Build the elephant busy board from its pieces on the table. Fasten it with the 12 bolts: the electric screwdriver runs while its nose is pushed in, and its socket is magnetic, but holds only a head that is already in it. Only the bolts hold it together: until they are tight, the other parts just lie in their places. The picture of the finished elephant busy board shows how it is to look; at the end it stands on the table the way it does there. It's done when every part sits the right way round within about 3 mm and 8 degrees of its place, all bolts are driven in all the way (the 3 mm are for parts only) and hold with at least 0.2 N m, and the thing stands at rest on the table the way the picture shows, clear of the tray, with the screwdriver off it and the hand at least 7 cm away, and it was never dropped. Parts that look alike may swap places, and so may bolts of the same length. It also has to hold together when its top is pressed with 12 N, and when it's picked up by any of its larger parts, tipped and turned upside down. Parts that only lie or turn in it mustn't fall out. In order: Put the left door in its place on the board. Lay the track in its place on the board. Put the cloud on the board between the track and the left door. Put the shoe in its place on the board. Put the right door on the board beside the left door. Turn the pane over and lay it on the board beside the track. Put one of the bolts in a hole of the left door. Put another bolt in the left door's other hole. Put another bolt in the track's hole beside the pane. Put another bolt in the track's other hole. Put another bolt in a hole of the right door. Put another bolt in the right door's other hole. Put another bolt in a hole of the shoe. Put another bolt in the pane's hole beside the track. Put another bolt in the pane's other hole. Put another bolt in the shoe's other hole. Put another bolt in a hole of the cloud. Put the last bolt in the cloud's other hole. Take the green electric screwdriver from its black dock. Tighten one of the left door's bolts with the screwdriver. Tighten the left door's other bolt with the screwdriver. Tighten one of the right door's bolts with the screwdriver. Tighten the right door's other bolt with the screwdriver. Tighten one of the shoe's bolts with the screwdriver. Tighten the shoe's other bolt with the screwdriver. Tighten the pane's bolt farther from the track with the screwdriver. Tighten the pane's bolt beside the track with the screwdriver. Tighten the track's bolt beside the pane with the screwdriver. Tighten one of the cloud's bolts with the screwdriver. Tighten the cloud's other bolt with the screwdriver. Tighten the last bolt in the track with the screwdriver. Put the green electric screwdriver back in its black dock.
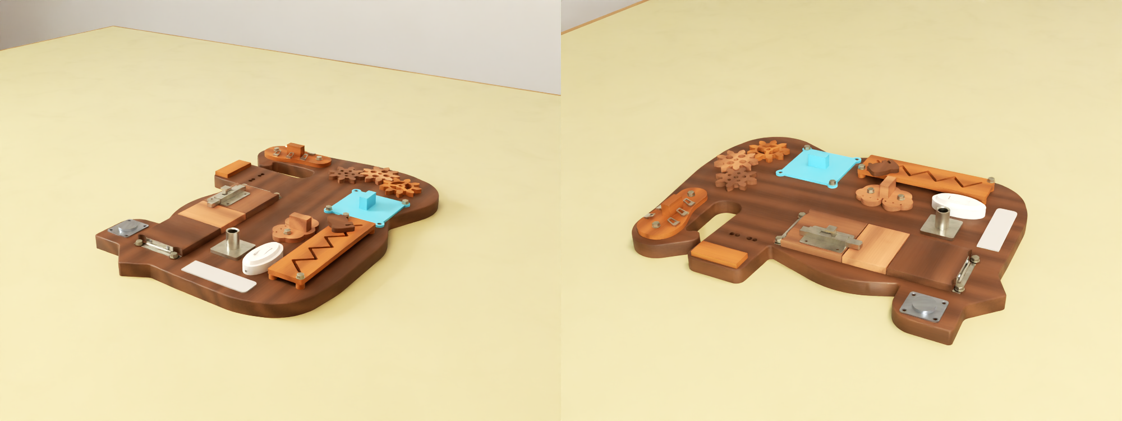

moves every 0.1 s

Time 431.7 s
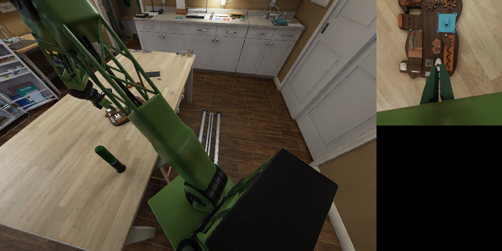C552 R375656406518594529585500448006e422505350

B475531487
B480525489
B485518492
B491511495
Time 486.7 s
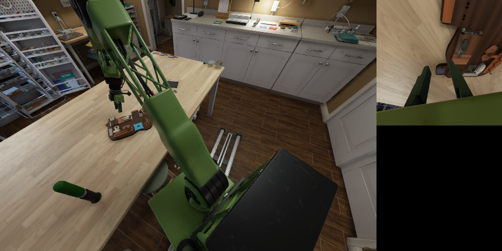C552 R374668416477594474573499432040e432516377

R517499522488489510500
R517499522488490510500
R517499522487490509500
R518498522487490508500
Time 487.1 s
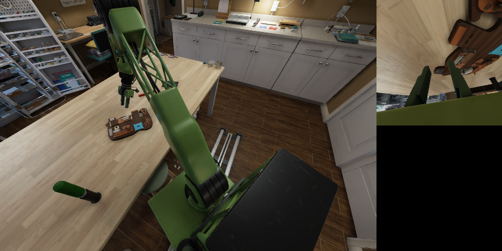C552 R381667425470584454583499444040e440523392

R517498522487490508500
R518497521486490508500
R518497521486489507500
R519498522486489507500
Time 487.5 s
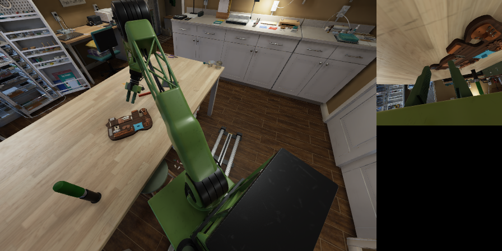C552 R389665435470570435591500458040e446535406

R518498522486490506500
R519498522485490505500
R519497522485489504500
R518498521485490504500
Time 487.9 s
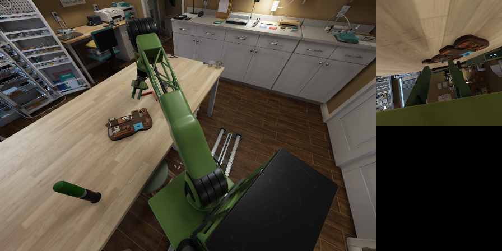C552 R397664445476552418596500472040e449550419

R517497519486490503500
R515498517488492502500
R510499512491494501500
R506500506494496501500
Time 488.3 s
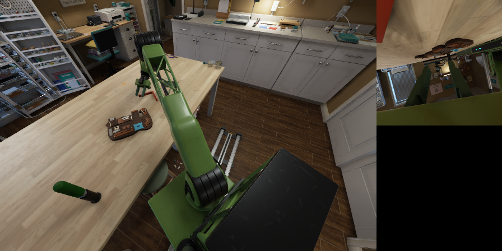C552 R403663451484538409598500482040e450564427

hold
R500500500
hold
R500500500
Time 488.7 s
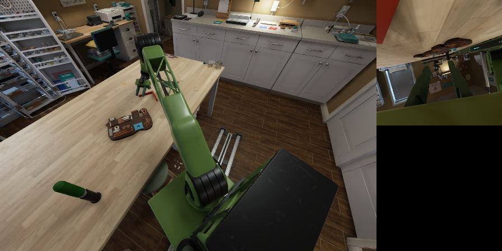C552 R403663452484537408599500483040e450566428

B501498499
B504490497
B509477493
B515464489
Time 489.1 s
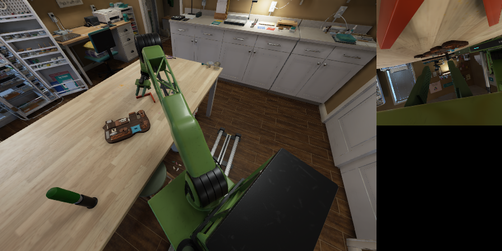C552 R403663452484537408599500483040e450566429

B519454486
B522447484
B525444483
B526444483
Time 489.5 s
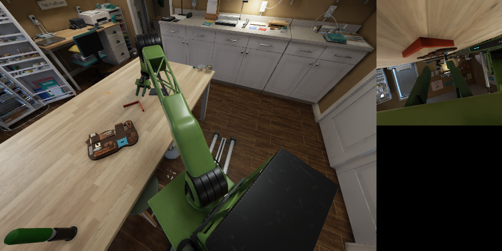C552 R403663452484537408599500483040e447566425

B525448484
B522455486
B517465489
B511478492
